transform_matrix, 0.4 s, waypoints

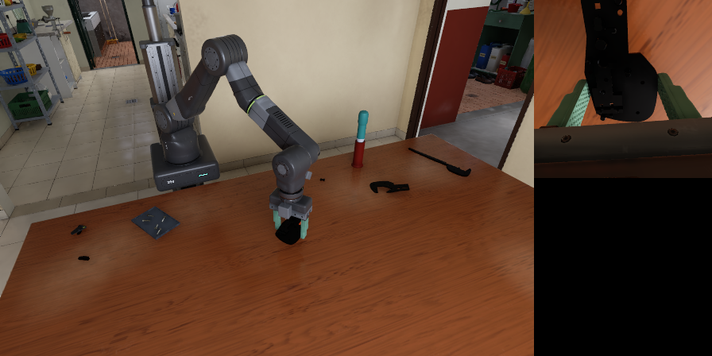R 654 237 62, -1 0 -100, 76 65 -1, 73. Base. Camera 1302 -40 703, -80 26 -55, 34 94 -4
matrix: -0.648 0.762 -0.010 0.654 0.762 0.648 -0.001 0.237 0.006 -0.008 -1.000 0.062; gripper: 0.073
base: 0.000 0.000 0.000

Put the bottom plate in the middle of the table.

matrix: -0.908 0.420 -0.008 0.686 0.420 0.908 -0.003 0.253 0.006 -0.006 -1.000 0.057; gripper: 0.063
